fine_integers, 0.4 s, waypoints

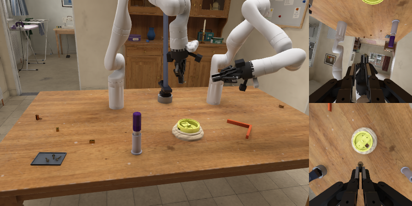R 437 -51 297, -13 19 -97, 83 -52 -21, 4. L 473 110 308, -36 -87 -33, 93 -31 -20, 20. Camera 1357 -371 578, -90 20 -39, 20 98 4
43710,-5099,29665,-25543,-13976,401,408,47302,10987,30815,16863,14168,-13816,2030

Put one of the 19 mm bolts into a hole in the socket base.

43053,-2451,29449,-23931,-16647,99,317,45766,4924,29644,16997,13795,-13816,2024
